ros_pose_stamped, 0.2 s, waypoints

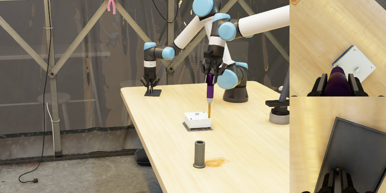R 538 -662 28, 0 0 -100, -100 1 0, 9. L 382 33 249, 22 20 -95, 71 -71 1, 32. Camera 979 1712 656, -16 -95 -27, -99 17 -1
right_pose: {position: {x: 0.5379, y: -0.6624, z: 0.0283}, orientation: {x: -0.703, y: 0.711, z: -0.002, w: 0.001}}
right_gripper: {position: 0.0091}
left_pose: {position: {x: 0.3817, y: 0.0334, z: 0.2490}, orientation: {x: -0.913, y: -0.379, z: -0.142, w: 0.053}}
left_gripper: {position: 0.0315}

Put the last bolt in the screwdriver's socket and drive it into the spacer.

right_pose: {position: {x: 0.5382, y: -0.6632, z: 0.0282}, orientation: {x: -0.699, y: 0.715, z: -0.002, w: 0.001}}
right_gripper: {position: 0.0001}
left_pose: {position: {x: 0.3816, y: 0.0338, z: 0.2450}, orientation: {x: -0.913, y: -0.382, z: -0.136, w: 0.051}}
left_gripper: {position: 0.0218}
